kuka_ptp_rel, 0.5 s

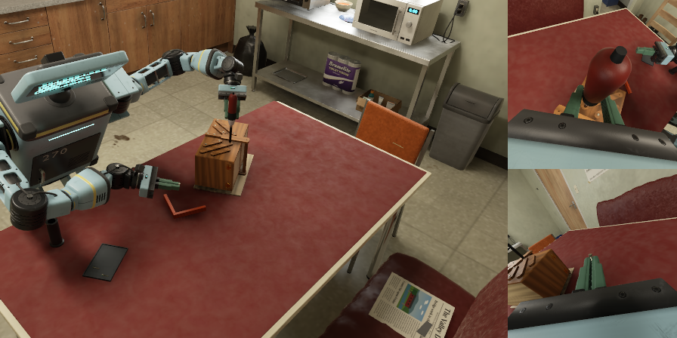R joints 110 8 -100 107 -5 -54 -78, 512 182 183, 68 71 -18, 69 -70 -18, 2. L joints 91 105 -48 96 135 -71 -51, 431 533 308, 54 -51 -68, -68 -73 1, 33. Torso joints 359. Base. Camera 1482 -586 1174, -51 63 -59, 73 68 8

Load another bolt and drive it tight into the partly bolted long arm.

R: PTP_REL {A1 3.25, A2 -1.26, A3 -1.20, A4 -0.26, A5 -2.64, A6 -0.75, A7 -4.38}
R: GRIP(0.0)
L: PTP_REL {A1 -0.04, A2 -0.35, A3 1.00, A4 -0.29, A5 -0.37, A6 -0.71, A7 0.71}
L: GRIP(22.6)
